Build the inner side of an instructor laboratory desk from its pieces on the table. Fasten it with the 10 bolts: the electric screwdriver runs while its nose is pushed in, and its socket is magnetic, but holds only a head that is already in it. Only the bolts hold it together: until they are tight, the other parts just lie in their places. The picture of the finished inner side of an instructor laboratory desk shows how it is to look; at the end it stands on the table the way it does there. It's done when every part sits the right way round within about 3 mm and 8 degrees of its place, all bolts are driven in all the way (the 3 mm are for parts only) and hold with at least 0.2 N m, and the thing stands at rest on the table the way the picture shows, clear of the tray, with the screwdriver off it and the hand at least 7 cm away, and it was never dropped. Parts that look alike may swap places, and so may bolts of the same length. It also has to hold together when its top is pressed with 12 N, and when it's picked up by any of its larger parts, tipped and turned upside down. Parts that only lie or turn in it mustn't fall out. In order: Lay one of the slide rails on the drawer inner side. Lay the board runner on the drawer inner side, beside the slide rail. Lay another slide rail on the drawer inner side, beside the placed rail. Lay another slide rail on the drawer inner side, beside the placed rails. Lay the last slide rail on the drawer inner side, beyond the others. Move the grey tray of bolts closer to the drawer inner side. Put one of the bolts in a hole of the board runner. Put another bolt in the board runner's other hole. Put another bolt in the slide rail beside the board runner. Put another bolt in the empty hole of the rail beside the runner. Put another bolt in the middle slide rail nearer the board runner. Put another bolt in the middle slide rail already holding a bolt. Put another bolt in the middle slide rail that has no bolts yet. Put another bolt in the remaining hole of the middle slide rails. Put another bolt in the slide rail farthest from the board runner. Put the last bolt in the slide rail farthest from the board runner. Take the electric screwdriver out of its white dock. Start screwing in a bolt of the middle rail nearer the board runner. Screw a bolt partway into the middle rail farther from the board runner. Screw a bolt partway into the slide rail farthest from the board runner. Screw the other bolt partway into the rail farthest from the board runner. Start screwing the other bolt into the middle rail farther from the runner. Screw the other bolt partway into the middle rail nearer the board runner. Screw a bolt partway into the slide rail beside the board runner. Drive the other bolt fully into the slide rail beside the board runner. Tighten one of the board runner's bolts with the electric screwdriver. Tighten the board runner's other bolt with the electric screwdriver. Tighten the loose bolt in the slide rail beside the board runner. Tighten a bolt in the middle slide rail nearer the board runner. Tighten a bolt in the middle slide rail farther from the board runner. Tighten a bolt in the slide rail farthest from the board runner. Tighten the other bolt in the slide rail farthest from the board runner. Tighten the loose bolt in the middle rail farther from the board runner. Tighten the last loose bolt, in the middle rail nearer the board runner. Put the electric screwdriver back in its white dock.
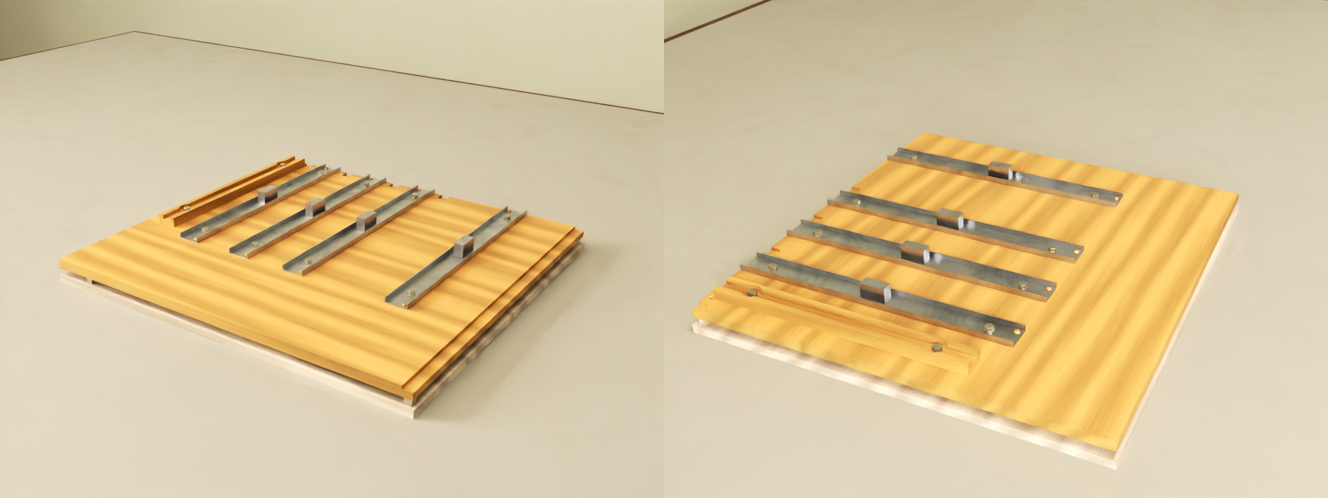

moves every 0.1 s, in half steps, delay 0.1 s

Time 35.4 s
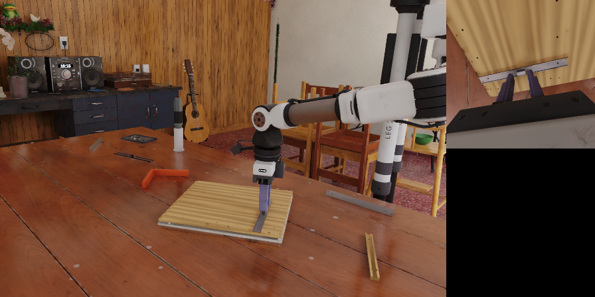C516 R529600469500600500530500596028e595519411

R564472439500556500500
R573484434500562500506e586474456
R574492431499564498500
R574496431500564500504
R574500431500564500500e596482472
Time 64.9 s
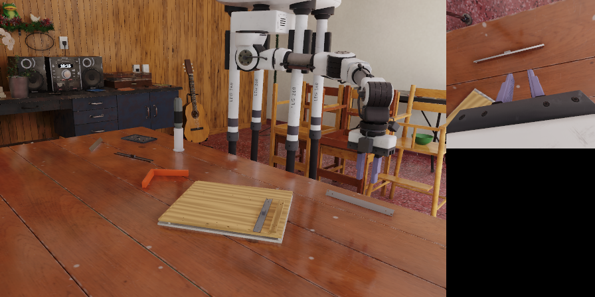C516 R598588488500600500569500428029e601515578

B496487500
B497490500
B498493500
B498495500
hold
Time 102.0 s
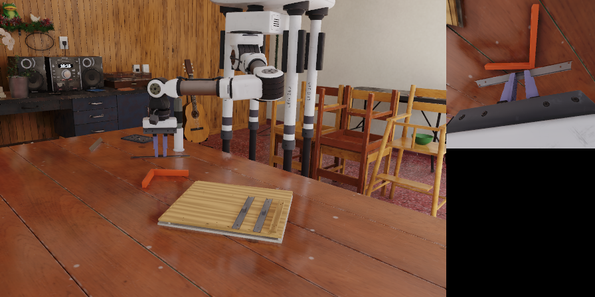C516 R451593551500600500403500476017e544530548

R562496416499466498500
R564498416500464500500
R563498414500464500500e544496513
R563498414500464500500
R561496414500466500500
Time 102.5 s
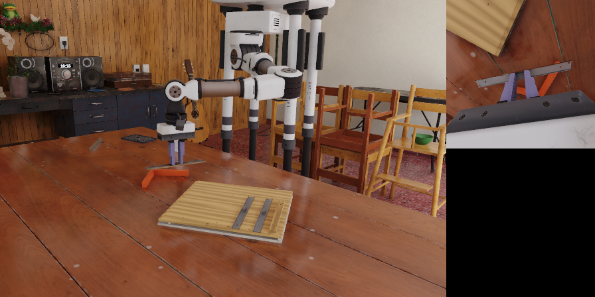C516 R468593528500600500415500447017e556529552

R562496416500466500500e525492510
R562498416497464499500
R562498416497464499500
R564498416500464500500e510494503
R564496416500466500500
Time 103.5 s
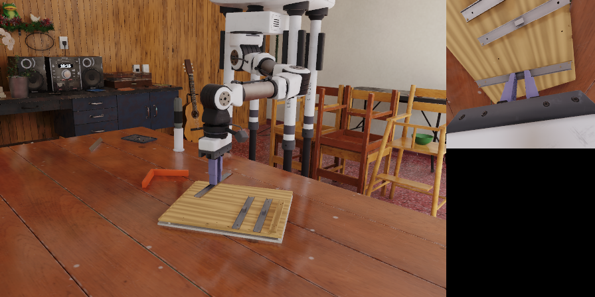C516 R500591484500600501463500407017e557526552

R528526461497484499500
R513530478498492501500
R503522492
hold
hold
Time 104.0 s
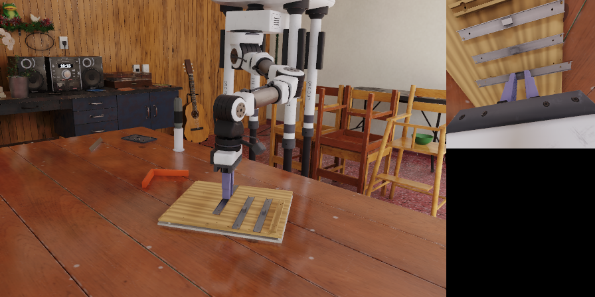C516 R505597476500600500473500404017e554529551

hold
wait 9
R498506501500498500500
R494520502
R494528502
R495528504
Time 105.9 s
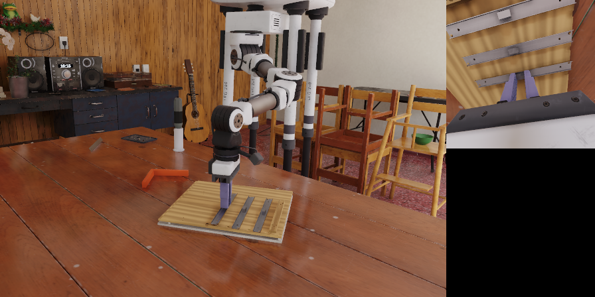C516 R504604477500600500474500404017e553532551

R502504499
R500504500
R500504500
R500504500
hold
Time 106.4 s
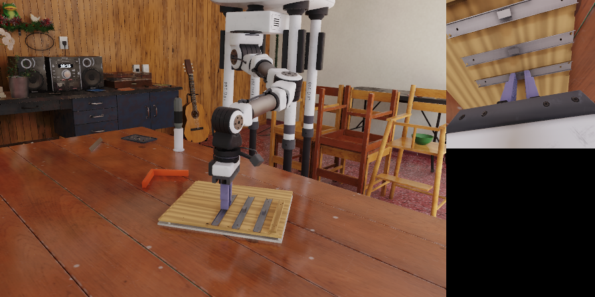C516 R504604477500600500474500403017e553532551

hold
hold
hold
hold
hold
R500504500500500500515
R500504500500500500511
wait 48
R501492502
R499470503500502500500
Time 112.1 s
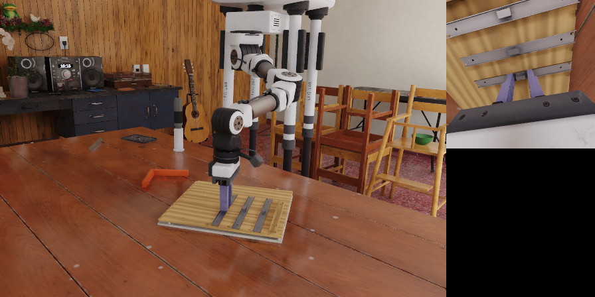C516 R504605477500600500474500403028e553532552

R489452515500508500500
R467448538500518500500
R449458562500528500500e524480506
R436474574500536500500
R433488581502540499500
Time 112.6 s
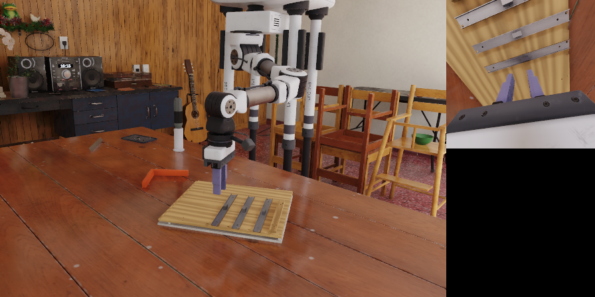C516 R496594486500600499460499408028e558528553

R430496585502542499500e502500499
R429496583500540500500
R431496582500540500500
R429496583503540501500e483498494
R430498585503540501500
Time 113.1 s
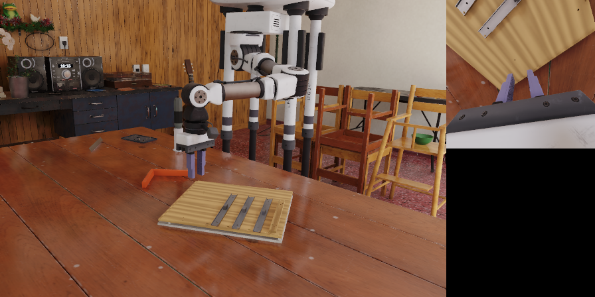C516 R480592506500600499432499427028e558528552

R428498585500540500500
R430500587500540500500e467500487
R430496585502540499500
R431496582502540499500
R429496583500542500500e449500485
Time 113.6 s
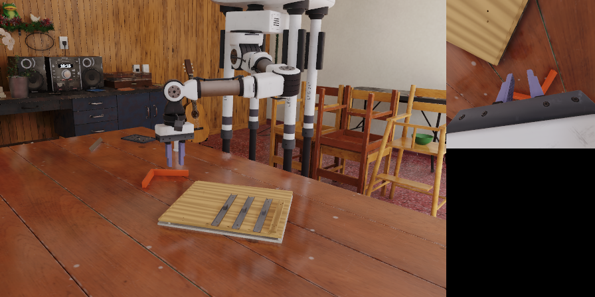C516 R461592531501600499409500459028e547528549

R429498583501540502500
R429498583501540502500e439498485
R429498583502540499500
R431498582500540500500
R431496584500540500500e425498494
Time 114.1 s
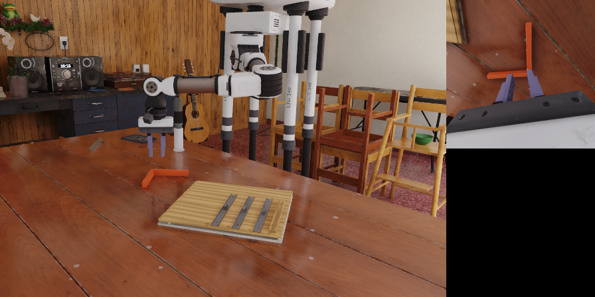C516 R442591553500600500400500495028e530528546

R433498583500540500504
R431498584500540500500
R431500582500540500500e414498505
R429498583501540502500
R429496583503540501497
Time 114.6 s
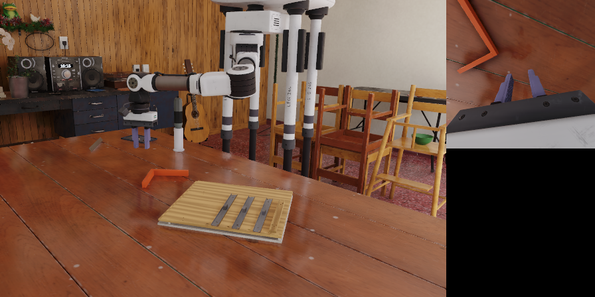C516 R425591575500600499405501531032e508527547

R430498585502540499500e406496519
R431498582500540500507
R431496582500540500500
R431494582501540502500e410494539
R431498584501540502500
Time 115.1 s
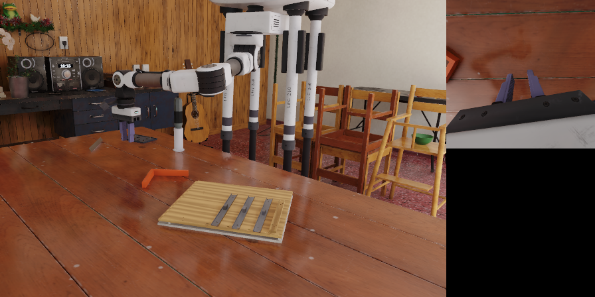C516 R407590597501600500423501563029e484527555

R431498584501540502500
R431496584500540500500e414492554
R429494583500540500500
R429496583501540502500
R431500582501540502500e426494569
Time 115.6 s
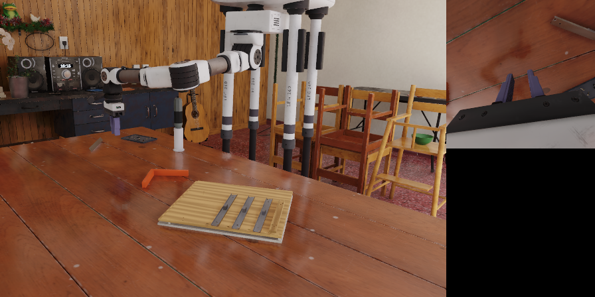C516 R389589619501600500451500587029e462525570

R432498580499540503500
R435496576498538501500
R444496571500534500500
R452498559501528502500
R461498545501522502500e468492551
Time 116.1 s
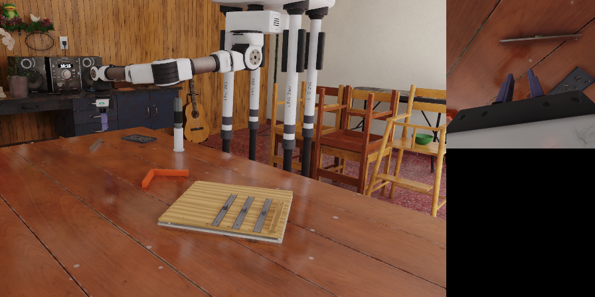C516 R373588640501600500482500598029e446524590

R474500532501516502500
R487500516
R495500504
hold
hold
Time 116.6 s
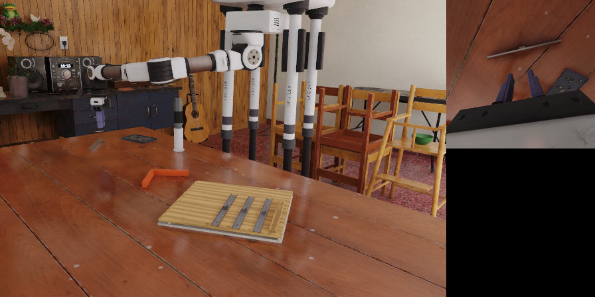C516 R368588645500600500492500600029e443523595

hold
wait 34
R494506502500500500505
R482516503
R468528506
R457538506500502500500
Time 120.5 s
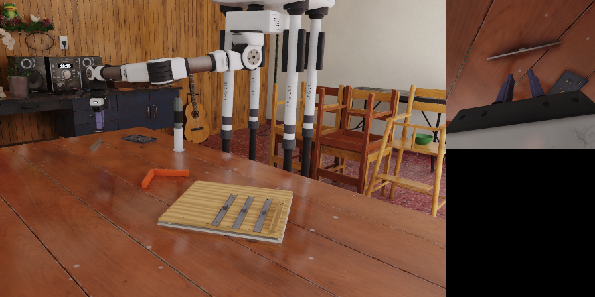C516 R366590646500600500491500600031e442524599

R453546507
R455550506
R464548505
R476548505
R485542501498500501503
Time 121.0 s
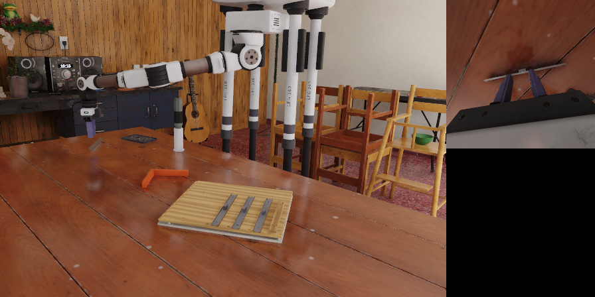C516 R355602647500600500492500600034e438530614

R492534501
R498524501
R504512500
R506502500500500500503
R509498501500500500495
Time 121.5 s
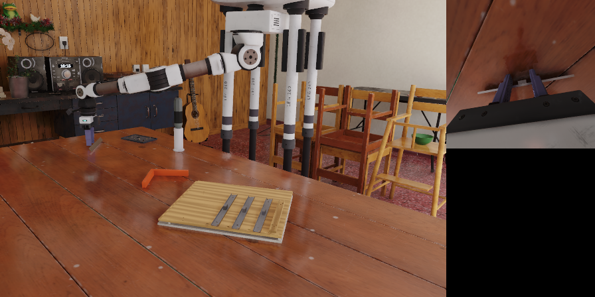C516 R355609648500600500492500600037e438533617

R509496501
R509496501e503492480
R511494500
R511494500
R513494499
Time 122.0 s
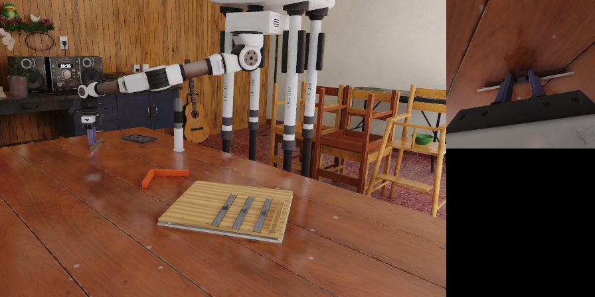C516 R357608648500600499492501600032e438531612

R515498501
R518498502
R520500503
R520500503
R520500503
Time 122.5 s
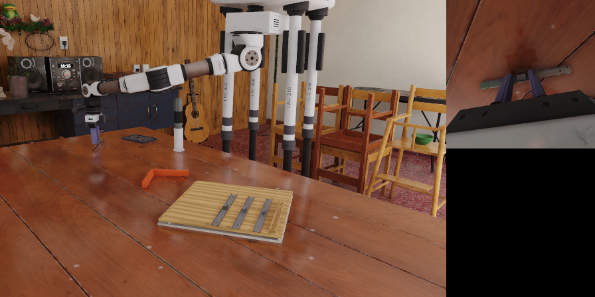C516 R362607648500600500492500600032e440532606

R518500502
hold
hold
hold
hold
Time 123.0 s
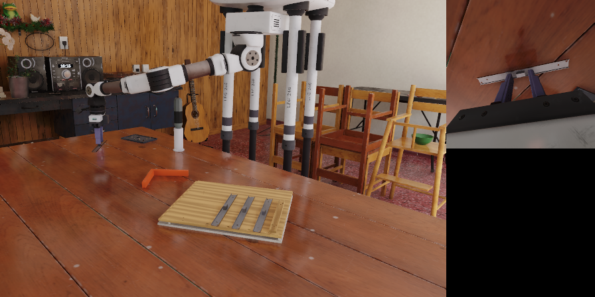C516 R364607648500600500492500600032e441532604

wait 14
R500504500500500500496
R500512500
R500516500500500500495
R500510500
R500502500500500500495
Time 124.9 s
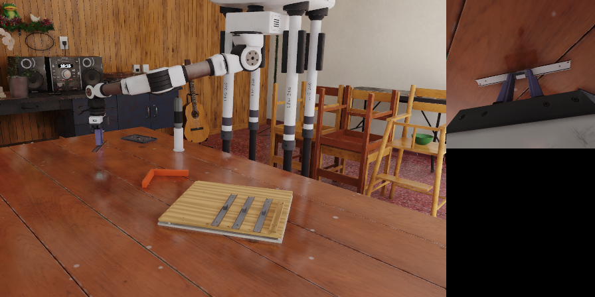C516 R364609648500600500492500600027e441533605

hold
R500500500500500500495
hold
R500500500500500500495
hold
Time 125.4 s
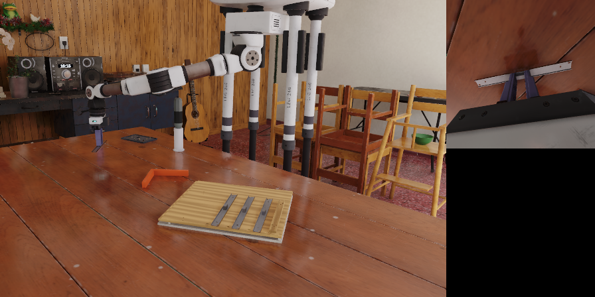C516 R364609648500600500492500600017e441533605

R500500500500500500495
hold
hold
R500500500500500500504
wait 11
R500494500
R500472500
R505450492500496500500
R520438473500488500500e516468451
R537442452502476499500
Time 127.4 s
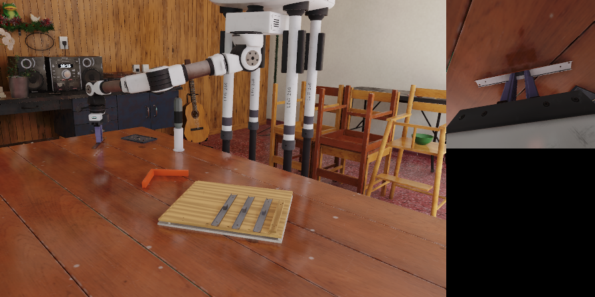C516 R365602647500600499490501600017e442529599

R551458431502466499500
R560478421500462500500e554494411
R564492416500460500500
R563496414499458498500
R563498414501456497500e568502425
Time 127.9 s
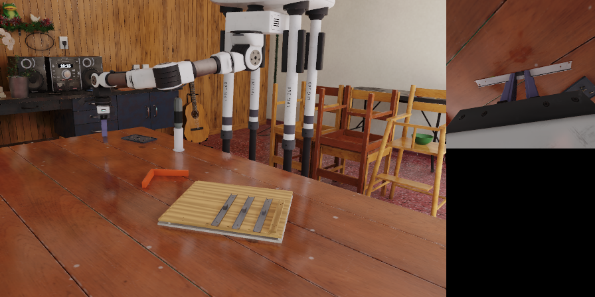C516 R377595630499600500463500593017e453527581

R563498414499458498500
R565498413500458500500
R566498415500458500500e580502441
R564498416499458498500
R564500416501458497500
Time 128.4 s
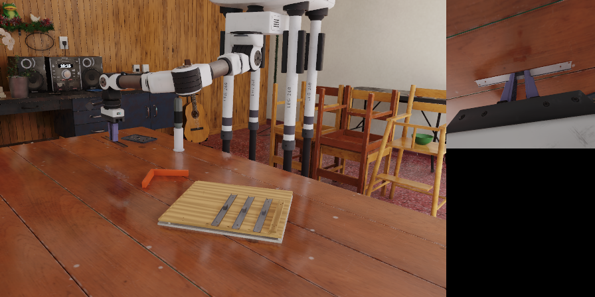C516 R395594605499600500428500570017e476528560

R563500414502458499500e582504456
R561496413500460500500
R564496416499460498500
R565498417500458500500e584498472
R564498416500458500500
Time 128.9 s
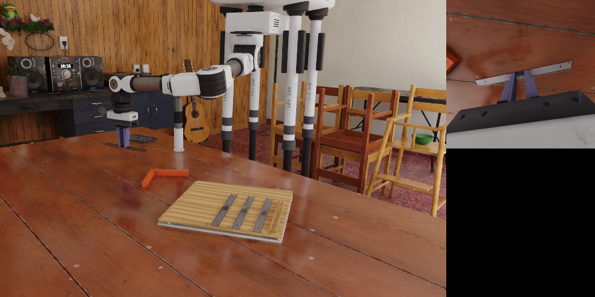C516 R412593583500600500408500538017e498529550

R561496414500458500500
R562498416499460498500
R562498416499460498500e574496491
R562496416500458500500
R564496416500458500500
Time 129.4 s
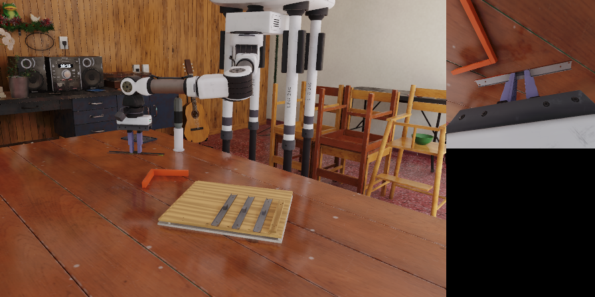C516 R427593560500600500400500502017e519529546

R564498416500458500500e568498500
R563498414499458498500
R563496414499458498500
R561496414500460500500e553496505
R561496414500460500500
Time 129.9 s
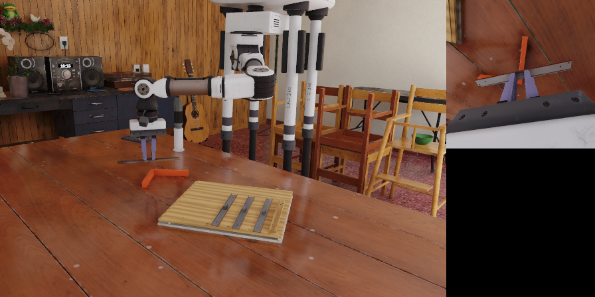C516 R444592538500600500407500464017e535529546

R564496416500458500500
R564498416498458501500e540496508
R564498416497460499500
R564498416499460498500
R564498416500458500500e524496506
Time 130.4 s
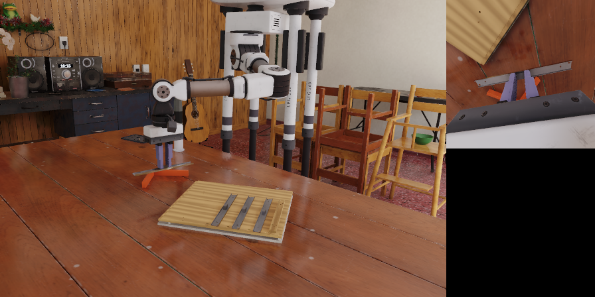C516 R460591515500600500426500433017e544528548

R564498416498458501500
R564496416498458501500
R562500416500460500500e504494500
R557504420500462500500
R550508429499466498500
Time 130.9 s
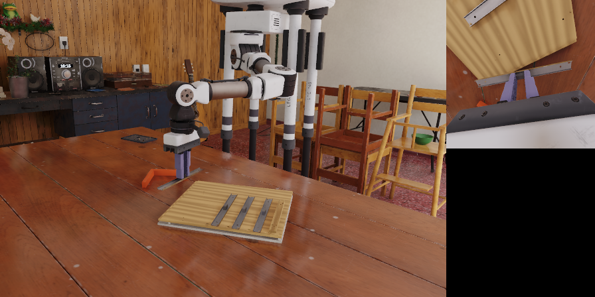C516 R476591493500600500456500410017e547527549

R541516446497472499500
R526526467498482501500
R513530482500492500500
R503520492
hold
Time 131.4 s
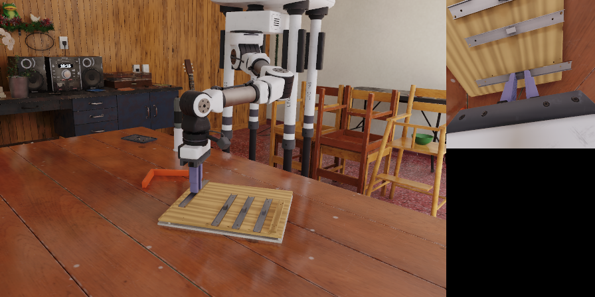C516 R484597482500600500473500404017e544530548

R501500502
hold
hold
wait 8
R498502501
R494514502
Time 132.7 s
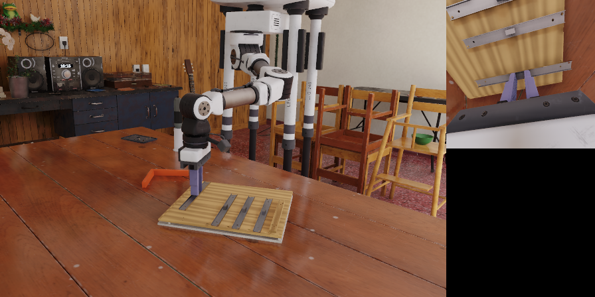C516 R484597482500600500473500404017e544530549

R491526504500498500500e494506500
R493528503
R496522501
R499518503
R500512500
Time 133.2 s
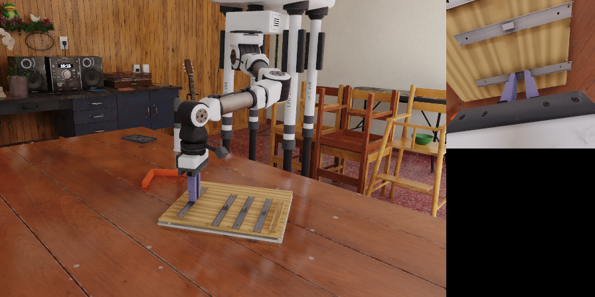C516 R482603483500600500474500403017e543532549

R500506500
R500504500
R500504500
R500504500
R500506500
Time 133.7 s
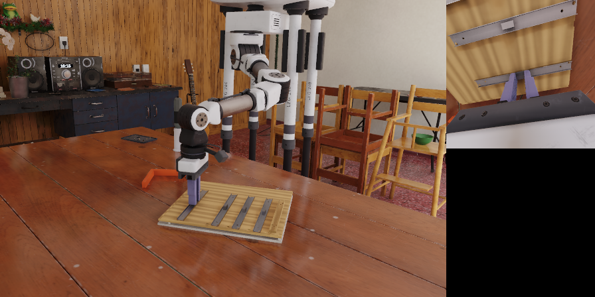C516 R482604483500600500474500404017e543533549

hold
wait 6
R498504501500500500515
R498504501500500500511
hold
hold
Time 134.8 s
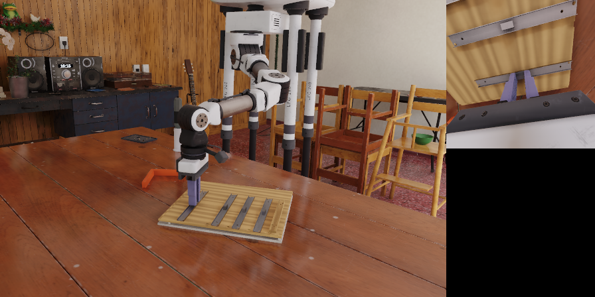C516 R482605483500600500474500404017e542533549

hold
hold
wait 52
R499488503
R497466503500502500500
R485450516500512500504
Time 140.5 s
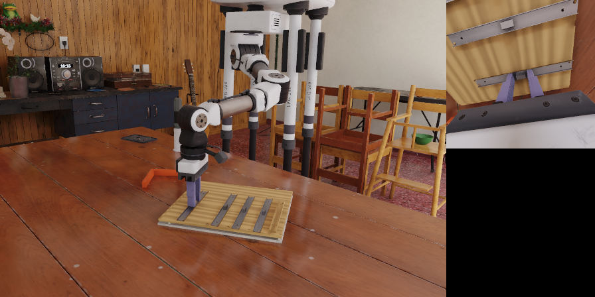C516 R482603483500600500474500404028e543532549

R464448540500526500500e511474496
R442460561500538500508
R432476573500544500500
R427488577500548500512e486494497
R426496580502548499500
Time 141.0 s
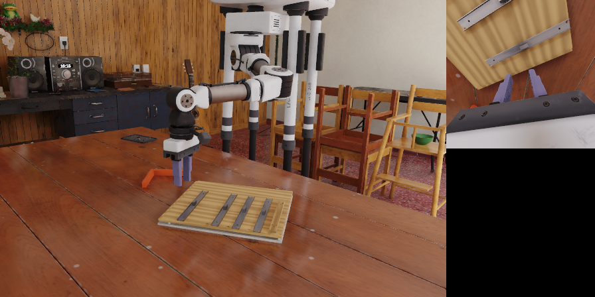C516 R470593497500600499447499415040e544529548

R426496580502548499504
R427498577502548499500e469498492
R426496575501550502504
R427496577501550502500
R426498580500548500504e454496492
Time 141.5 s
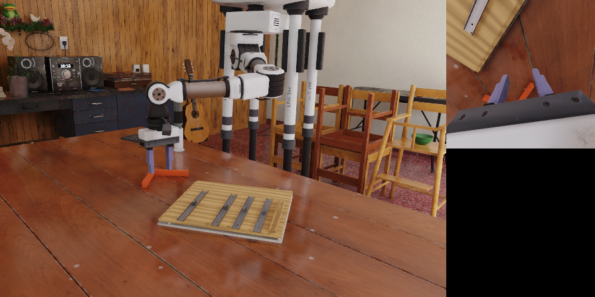C516 R451592517500600499415500447048e535528546

R426496580500548500500
R426496580502548499505
R426494580502548499500e439496498
R426496580500548500504
R427494577500550500500
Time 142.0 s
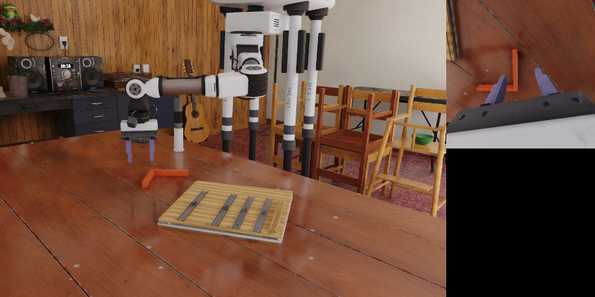C516 R434591537500600500401500483057e523528545

R427496579500550500505e430494503
R431494582501550502500
R437494588501550502504
R448494595500550500500e439494513
R461498600500552500505
